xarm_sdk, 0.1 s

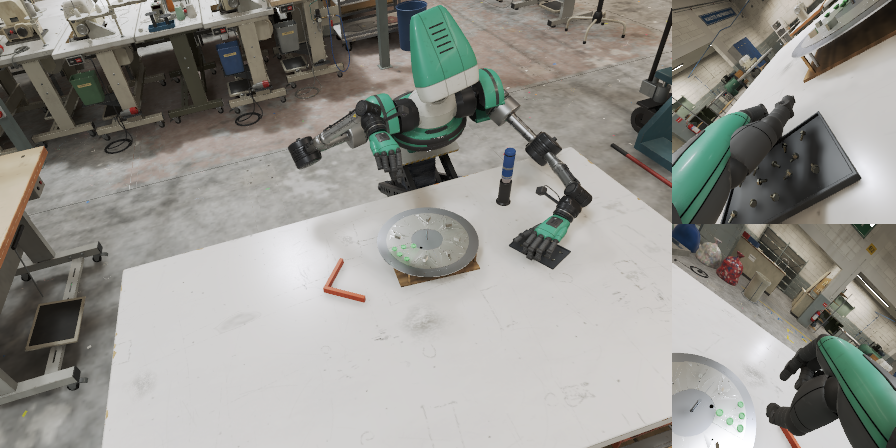R 530 -300 268, 42 0 -91, 91 0 42, 18, tips 15 23 125, 15 70 125, 6 43 74, -10 40 66, -21 39 59. L 725 62 -13, 17 -35 -92, -39 84 -39, 0, tips 64 -95 80, 23 -84 106, 5 -87 112, -14 -84 106, -32 -69 91. Base. Camera 1565 -661 1064, -75 12 -66, 26 96 -13
right.set_servo_cartesian([530.0, -299.6, 268.2, 155.3, -0.2, 90.0])
right.set_gripper_position(161)
right.move_thumb(14.9, 23.4, 124.6)
right.move_index(14.7, 69.8, 125.4)
right.move_middle(6.1, 43.2, 74.5)
right.move_ring(-9.6, 40.3, 65.7)
right.move_little(-21.4, 39.4, 59.5)
left.set_servo_cartesian([725.3, 61.6, -13.4, -157.3, 0.3, -155.0])
left.set_gripper_position(0)
left.move_thumb(64.3, -95.2, 79.7)
left.move_index(22.7, -84.4, 105.6)
left.move_middle(5.2, -86.6, 111.8)
left.move_ring(-13.9, -83.8, 106.5)
left.move_little(-31.8, -68.6, 91.2)
base.move(0.0, 0.0, 0.0)

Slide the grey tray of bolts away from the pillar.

right.set_servo_cartesian([530.5, -298.6, 268.4, 155.3, -0.1, 90.0])
right.set_gripper_position(160)
right.move_thumb(14.8, 22.7, 124.5)
right.move_index(14.7, 69.7, 125.4)
right.move_middle(6.0, 43.3, 73.8)
right.move_ring(-9.7, 40.4, 65.4)
right.move_little(-21.4, 39.4, 59.0)
left.set_servo_cartesian([713.3, 80.8, -20.2, -158.0, -0.1, -154.9])
left.move_thumb(64.2, -95.1, 79.7)
left.move_index(22.8, -79.7, 105.0)
left.move_middle(5.2, -81.9, 111.2)
left.move_ring(-13.3, -77.7, 105.7)
left.move_little(-31.9, -68.7, 91.2)
